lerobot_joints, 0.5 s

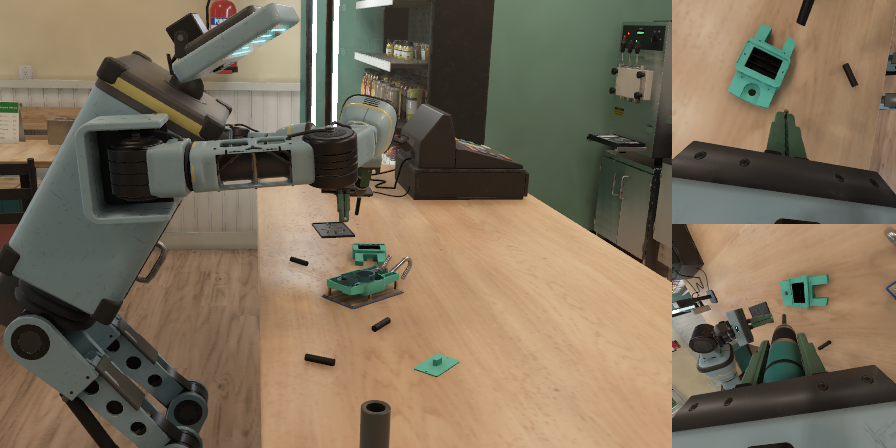R joints 124 6 -82 79 -76 60 -109, 522 161 236, 0 64 -77, 0 -77 -64, 37. L joints 80 67 -48 93 106 -83 115, 499 366 81, 1 -53 -85, -99 -11 6, 2. Torso joints 356. Base. Camera 293 -1575 578, 9 96 -26, 100 -9 2
{"right_j1.pos": 123.8, "right_j2.pos": 5.6, "right_j3.pos": -82.2, "right_j4.pos": 78.5, "right_j5.pos": -76.2, "right_j6.pos": 60.3, "right_j7.pos": -109.2, "right_grip.pos": 34, "left_j1.pos": 79.5, "left_j2.pos": 67.4, "left_j3.pos": -48.0, "left_j4.pos": 92.6, "left_j5.pos": 105.9, "left_j6.pos": -82.8, "left_j7.pos": 115.3, "left_grip.pos": 2, "t1.pos": 356.2, "forward.pos": 0.0, "left.pos": 0.0, "turn_left.pos": 0.0}

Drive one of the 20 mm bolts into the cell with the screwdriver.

{"right_j1.pos": 123.8, "right_j2.pos": 5.7, "right_j3.pos": -82.2, "right_j4.pos": 78.7, "right_j5.pos": -76.2, "right_j6.pos": 60.2, "right_j7.pos": -109.2, "right_grip.pos": 0, "left_j1.pos": 77.9, "left_j2.pos": 61.1, "left_j3.pos": -45.1, "left_j4.pos": 93.3, "left_j5.pos": 111.5, "left_j6.pos": -79.0, "left_j7.pos": 112.3, "left_grip.pos": 0, "t1.pos": 356.4, "forward.pos": 0.0, "left.pos": -0.1, "turn_left.pos": 0.0}
